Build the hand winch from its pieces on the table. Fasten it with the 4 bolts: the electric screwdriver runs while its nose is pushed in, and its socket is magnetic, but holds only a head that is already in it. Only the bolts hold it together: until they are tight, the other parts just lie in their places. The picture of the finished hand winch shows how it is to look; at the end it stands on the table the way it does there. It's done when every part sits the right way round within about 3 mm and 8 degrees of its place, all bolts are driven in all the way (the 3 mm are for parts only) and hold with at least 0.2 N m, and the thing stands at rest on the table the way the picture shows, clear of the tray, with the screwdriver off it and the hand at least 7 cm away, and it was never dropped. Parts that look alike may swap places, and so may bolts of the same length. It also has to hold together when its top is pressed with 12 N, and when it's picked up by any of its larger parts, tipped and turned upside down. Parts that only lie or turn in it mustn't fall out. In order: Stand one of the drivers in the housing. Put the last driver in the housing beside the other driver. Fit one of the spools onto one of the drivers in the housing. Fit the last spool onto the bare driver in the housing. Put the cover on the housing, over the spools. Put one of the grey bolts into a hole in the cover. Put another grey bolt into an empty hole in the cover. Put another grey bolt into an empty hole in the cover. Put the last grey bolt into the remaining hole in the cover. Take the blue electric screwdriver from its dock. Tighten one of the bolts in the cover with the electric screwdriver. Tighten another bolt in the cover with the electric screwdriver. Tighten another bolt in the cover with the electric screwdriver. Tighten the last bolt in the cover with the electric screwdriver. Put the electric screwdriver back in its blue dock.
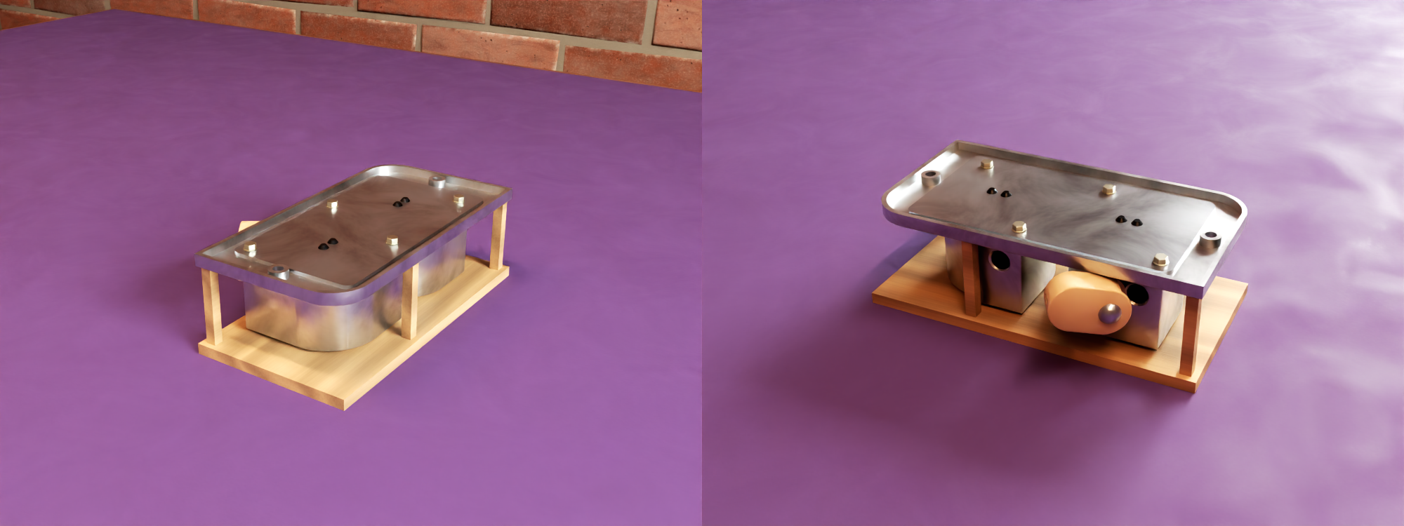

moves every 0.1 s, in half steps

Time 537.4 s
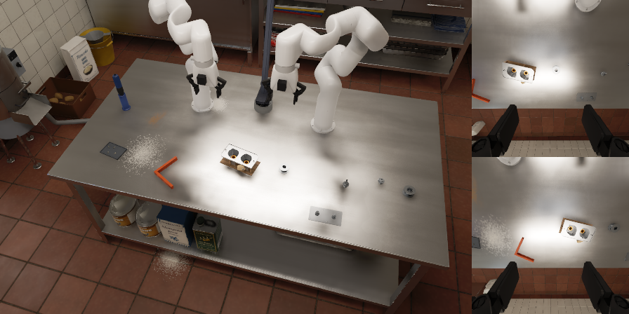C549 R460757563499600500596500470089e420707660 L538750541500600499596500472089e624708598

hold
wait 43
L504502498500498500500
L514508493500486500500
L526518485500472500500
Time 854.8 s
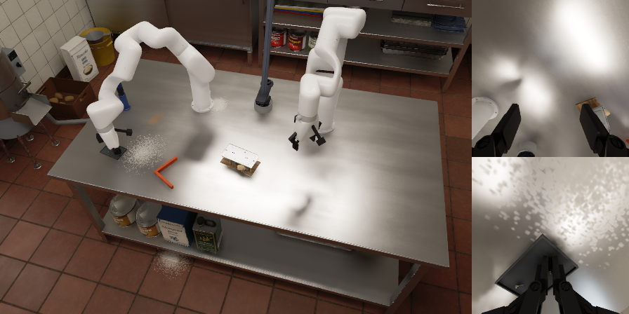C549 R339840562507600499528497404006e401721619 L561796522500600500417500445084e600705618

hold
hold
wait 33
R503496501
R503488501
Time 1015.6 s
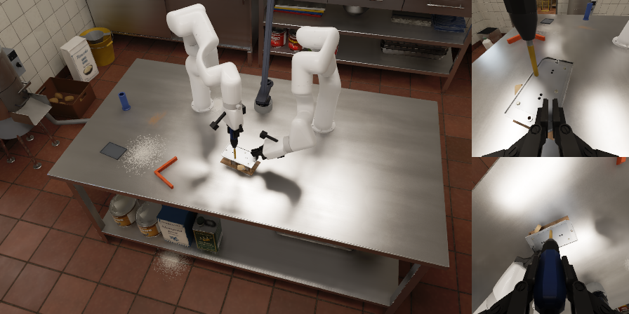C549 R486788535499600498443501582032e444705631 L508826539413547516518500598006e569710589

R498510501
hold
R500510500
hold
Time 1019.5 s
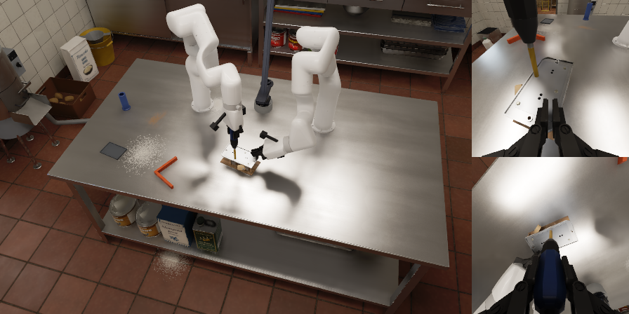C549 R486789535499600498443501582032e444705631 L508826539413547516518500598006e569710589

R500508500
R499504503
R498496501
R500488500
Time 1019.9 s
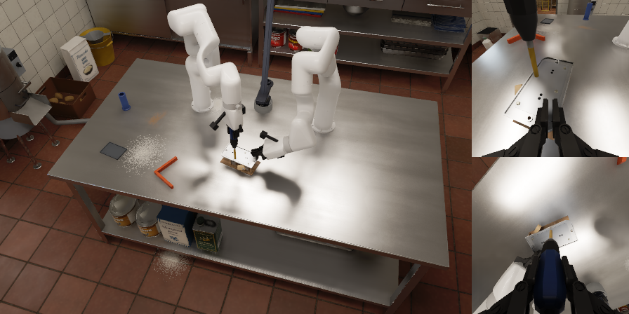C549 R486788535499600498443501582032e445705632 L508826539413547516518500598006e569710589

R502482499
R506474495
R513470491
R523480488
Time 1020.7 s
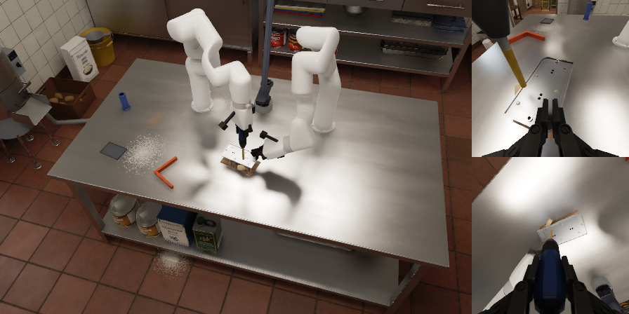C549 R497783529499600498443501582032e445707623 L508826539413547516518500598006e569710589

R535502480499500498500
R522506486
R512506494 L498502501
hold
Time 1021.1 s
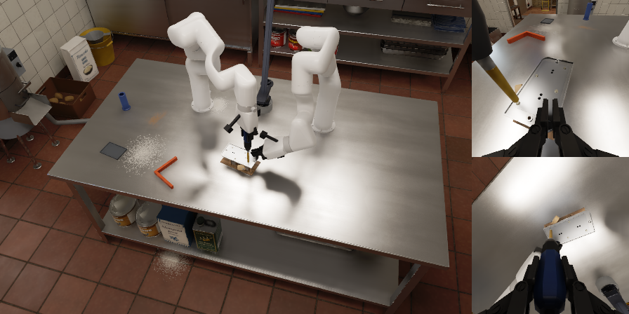C549 R501784526500600498443502582032e445709618 L508826539413547516518500598006e569710589

R502498499
hold
hold
hold
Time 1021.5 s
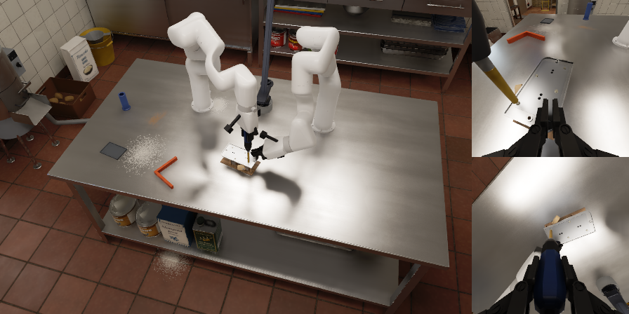C549 R501784526500600498443502582032e445709617 L508826539413548516518500598006e569710589

hold
hold
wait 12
R498500501
hold
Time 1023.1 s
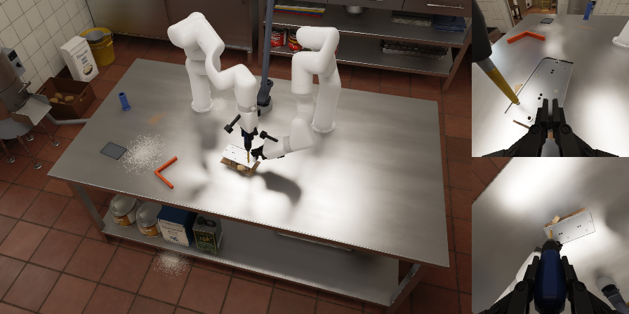C549 R501784526500600498443502582032e445709617 L508826539413548516518500598006e569710589

R498502501
R498504501
R498508501
R500506500
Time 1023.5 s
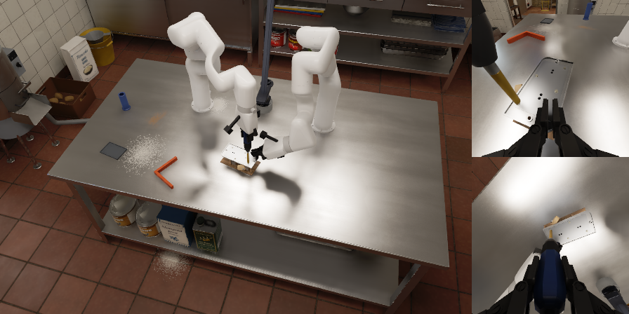C549 R501786526500600498443502582032e445709618 L508826539413548516518500598006e569710589

R500506500
R500506500
R500506500
R500498500
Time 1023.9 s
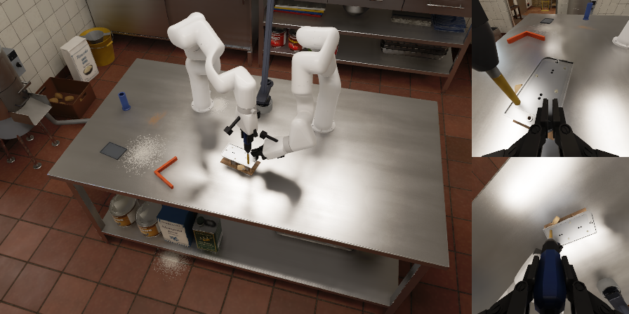C549 R501787526500600498443502582032e445709617 L508826539413548516518500598006e569710589

hold
hold
hold
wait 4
R501498502
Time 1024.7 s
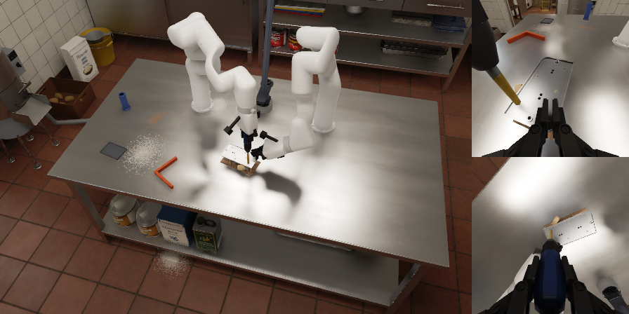C549 R501786526500600498443502582032e445709617 L508826539413548516518500598006e569710589

R502500504
R499502503
hold
R497500499
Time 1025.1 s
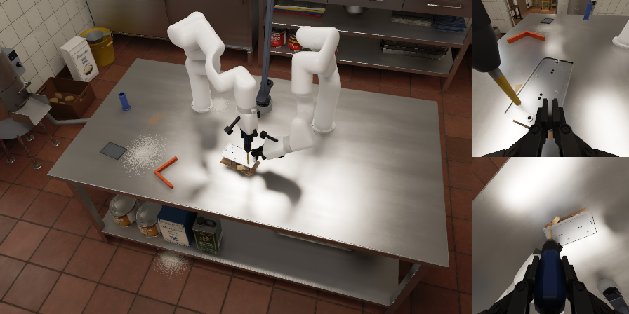C549 R501787527500600497443502582032e445709618 L508826539413548516518500598006e569710589

R497502499
R499502498
R501504497
R502502499
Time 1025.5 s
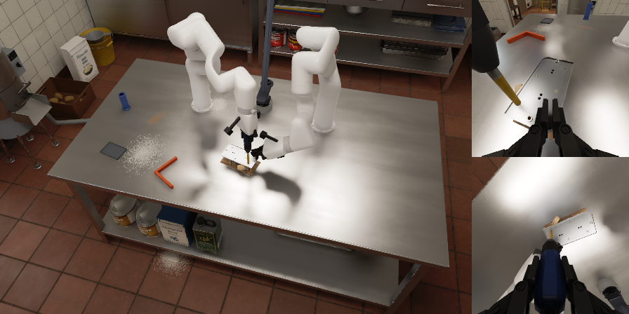C549 R501787526500600498443502582032e445709617 L508826539413548516518500598006e569710589

R501502502
hold
R499500503
hold
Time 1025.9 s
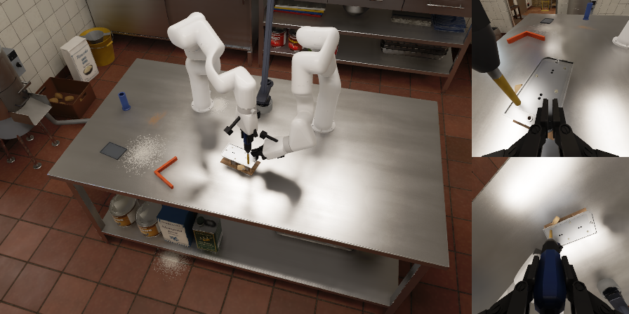C549 R501787526500600497443502582032e445709618 L508826539413548516518500598006e569710589

hold
hold
hold
R500498500
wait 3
Re514500506
R500500500
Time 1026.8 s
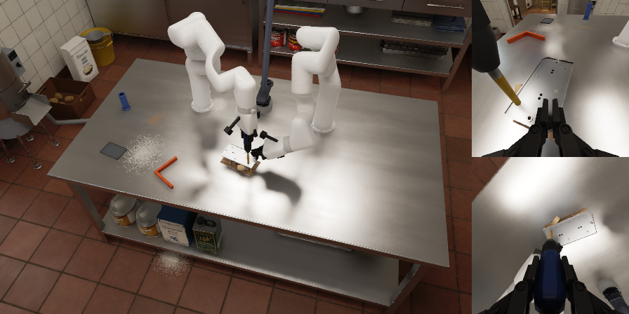C549 R501787526500600497443502582032e446709618 L508826539413548516518500598006e569710589

R500504500
R500506500
R500510500
hold
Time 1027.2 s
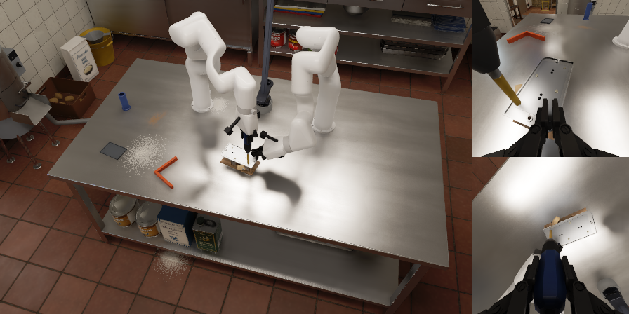C549 R501787526500600498443502582032e447709618 L508826539413548516518500598006e569710589

R498510501
R498512501
hold
hold
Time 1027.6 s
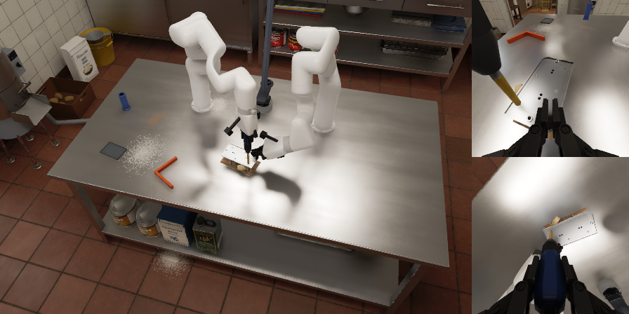C549 R501788526500600498443502582032e447709618 L508826539413548516518500598006e569710589

R500512500
hold
R498512501
R498512501
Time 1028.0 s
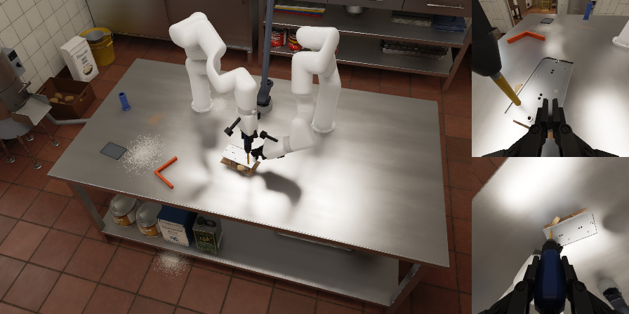C549 R501788526500600498443502582032e447709618 L508826539413548516518500598006e569710589

hold
hold
R498512501
hold
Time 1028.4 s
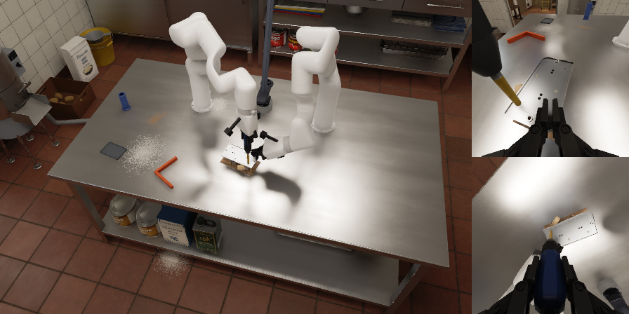C549 R501788526500600498443502582032e447709618 L508826539413548516518500598006e569710589

R498514501
hold
hold
hold
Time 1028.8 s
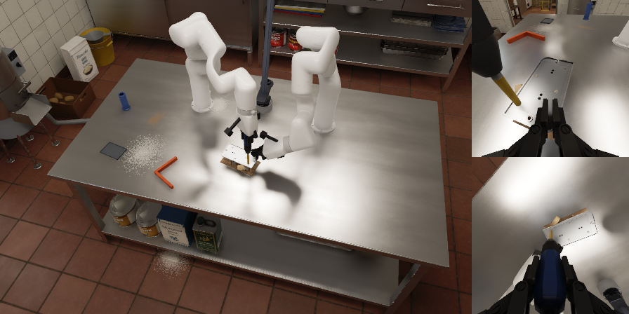C549 R501788526500600498443502582032e447709618 L508826539413548516518500598006e569710589

hold
hold
hold
R498514501
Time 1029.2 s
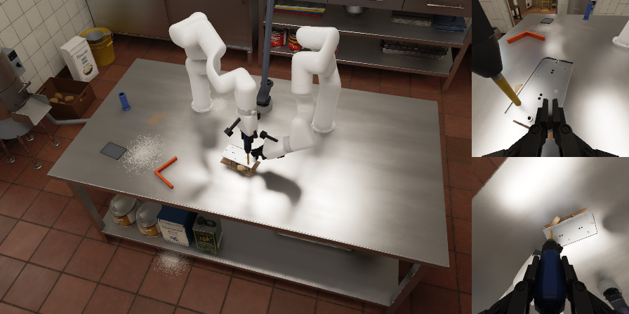C549 R501788526500600498443502582032e447709618 L508826539413548516518500598006e569710589

hold
hold
hold
hold
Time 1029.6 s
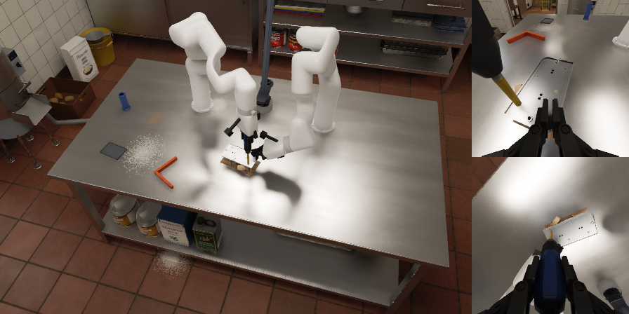C549 R501789526500600498443502582032e447709618 L508826539413548516518500598006e569710589

hold
hold
R498514501
hold
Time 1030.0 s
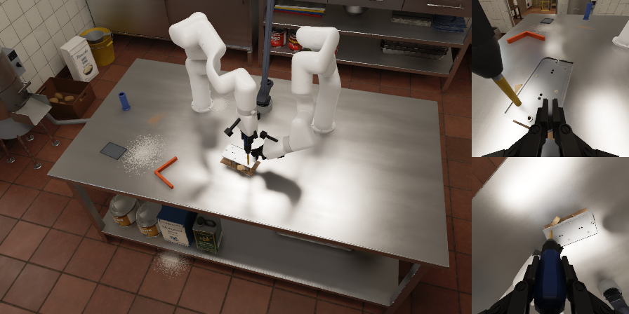C549 R501789526500600498443502582032e447709618 L508826539413548516518500598006e569710589

hold
hold
hold
hold
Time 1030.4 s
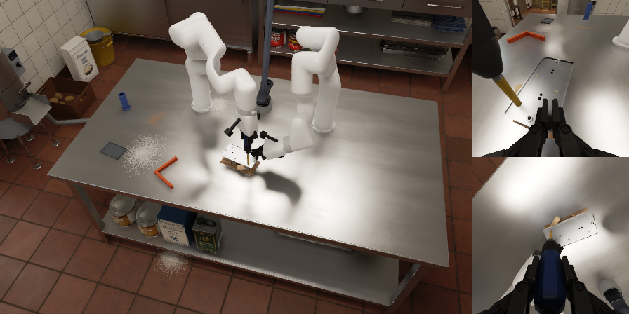C549 R501789526500600498443502582032e447709618 L508826539413548516518500598006e569710589

hold
R498514501
hold
hold
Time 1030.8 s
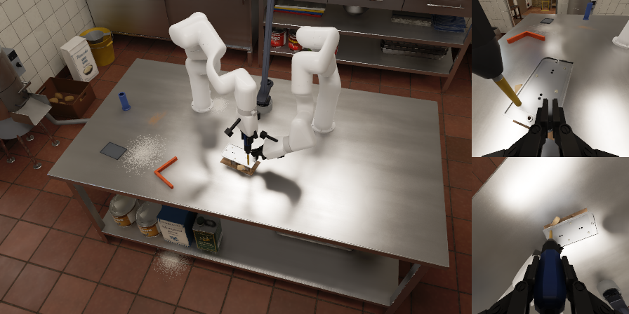C549 R501789526500600498442502582032e447709618 L508826539413548516518500598006e569710589

hold
hold
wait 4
Re519498511
R498512501
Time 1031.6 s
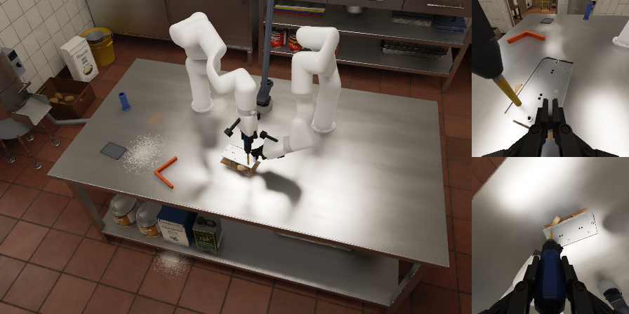C549 R501789526500600498443502582032e448709618 L508826539413548516518500598006e569710589

R499510503
R498504501
R498496501
R498490501
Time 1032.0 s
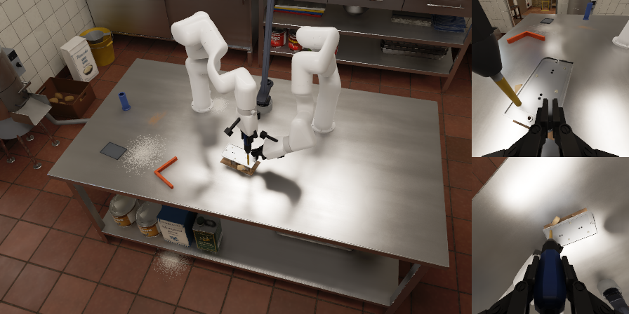C549 R501788526500600498443502582032e449709619 L508826539413548516518500598006e569710589

R498484501
R498472501
R499460498
R503462496
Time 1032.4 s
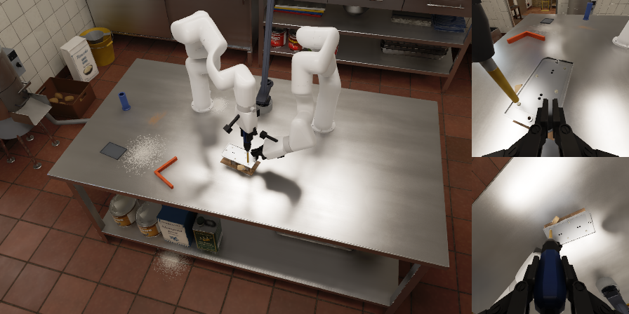C549 R501783526500600497443502582032e449708621 L508826539413547516518500598006e569710589

R502474499
R502476499
R500482500
R500490500
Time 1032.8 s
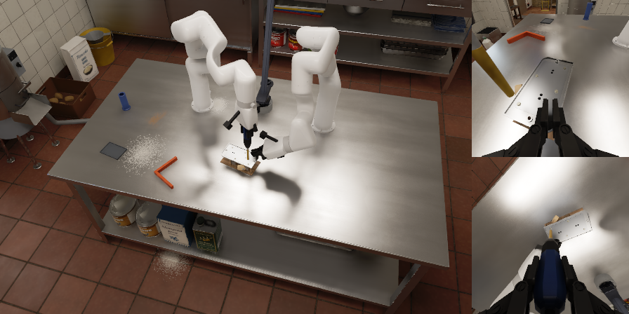C549 R501779526500600498443502582032e449708621 L508826539413548516518500598006e569710589

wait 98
L501502502
hold
hold
hold
hold
hold
hold
hold
hold
hold
